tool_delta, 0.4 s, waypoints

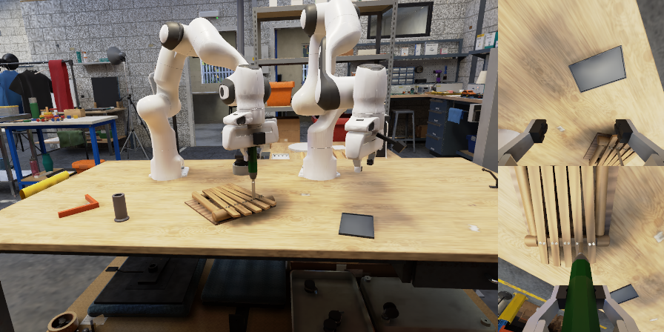R 3 241 1004, 0 100 -1, 83 1 56, 29. L 338 256 909, 0 100 1, -65 0 -76, 80. Camera 436, -1 26 96, 100 4 0

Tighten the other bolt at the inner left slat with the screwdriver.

R501499507500500500471 L500500500
